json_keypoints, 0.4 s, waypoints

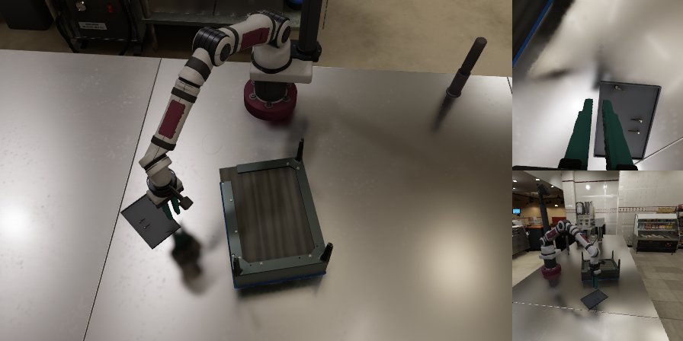R 451 -231 42, 0 0 -100, 74 -68 0, 13. Camera 981 36 1108, -54 -5 -84, -8 100 0
{"arm": {"points": [450.7, -231.2, 161.8, 438.5, -219.9, 41.8, 462.7, -242.2, 41.8]}}

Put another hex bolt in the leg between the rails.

{"arm": {"points": [451.7, -232.8, 135.5, 439.5, -221.5, 15.5, 463.8, -243.8, 15.5]}}
